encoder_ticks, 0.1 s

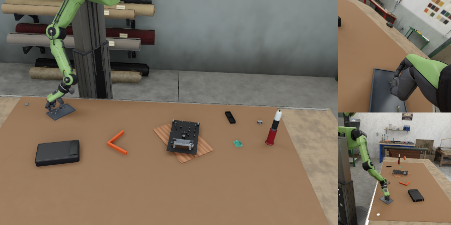R joints -27 32 62 -63 137, 56 -540 783, -3 -8 -100, -63 -77 8, 3, tips 18 34 106, 18 60 108, 7 43 74, -10 40 66. Torso joints 922. Base. Camera 1384 -1539 1953, -38 70 -60, 86 50 4
1739,2414,2758,1330,3609,3,18,34,106,18,60,108,7,43,74,-10,40,66,922,0,0,2048

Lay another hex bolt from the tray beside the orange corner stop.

1769,2407,2702,1368,3580,3,18,34,106,18,61,108,6,43,74,-10,40,66,922,0,0,2048
